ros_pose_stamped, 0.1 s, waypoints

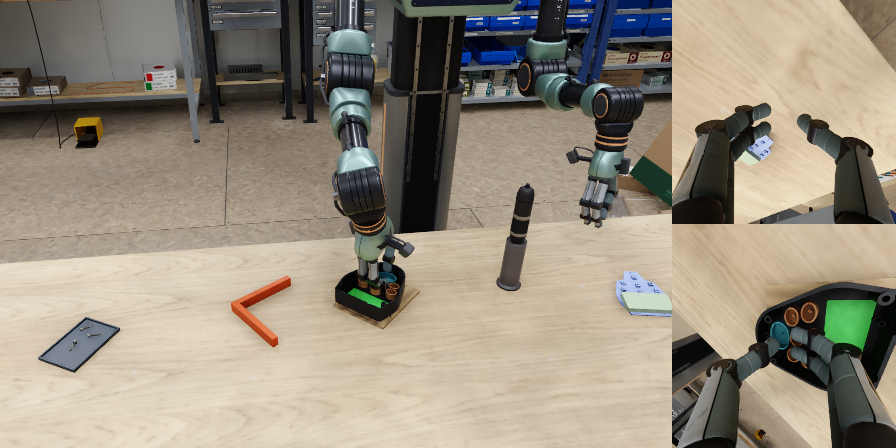R 512 -245 52, -29 26 -92, 65 -66 -39, 11, tips 0 -13 145, 12 16 148, -12 15 147. L 435 233 88, 15 -1 -99, -57 81 -10, 28, tips 0 23 145, 12 -22 146, -12 -22 146. Base. Camera 1406 -475 720, -84 13 -52, 15 99 0
right_pose: {position: {x: 0.5118, y: -0.2452, z: 0.0517}, orientation: {x: -0.906, y: -0.373, z: 0.085, w: 0.179}}
right_gripper: {position: 0.0114}
right_thumb: {thumb_x: 0.0000, thumb_y: -0.0134, thumb_z: 0.1453}
right_index: {index_x: 0.0115, index_y: 0.0156, index_z: 0.1479}
right_middle: {middle_x: -0.0115, middle_y: 0.0147, middle_z: 0.1469}
left_pose: {position: {x: 0.4348, y: 0.2326, z: 0.0881}, orientation: {x: -0.303, y: 0.950, z: -0.028, w: 0.070}}
left_gripper: {position: 0.0284}
left_thumb: {thumb_x: 0.0000, thumb_y: 0.0235, thumb_z: 0.1454}
left_index: {index_x: 0.0115, index_y: -0.0220, index_z: 0.1463}
left_middle: {middle_x: -0.0115, middle_y: -0.0220, middle_z: 0.1464}
base: {forward: 0.0000, left: 0.0000, turn_left: 0.000}

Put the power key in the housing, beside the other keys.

right_pose: {position: {x: 0.5118, y: -0.2452, z: 0.0577}, orientation: {x: -0.906, y: -0.373, z: 0.085, w: 0.180}}
right_gripper: {position: 0.0128}
right_thumb: {thumb_x: 0.0000, thumb_y: -0.0135, thumb_z: 0.1454}
right_index: {index_x: 0.0115, index_y: 0.0203, index_z: 0.1495}
right_middle: {middle_x: -0.0115, middle_y: 0.0132, middle_z: 0.1473}
left_pose: {position: {x: 0.4545, y: 0.2296, z: 0.0881}, orientation: {x: -0.198, y: 0.979, z: -0.018, w: 0.043}}
left_gripper: {position: 0.0401}
left_thumb: {thumb_x: 0.0000, thumb_y: 0.0309, thumb_z: 0.1454}
left_index: {index_x: 0.0115, index_y: -0.0304, index_z: 0.1463}
left_middle: {middle_x: -0.0115, middle_y: -0.0304, middle_z: 0.1464}
base: {forward: 0.0000, left: 0.0005, turn_left: 0.000}
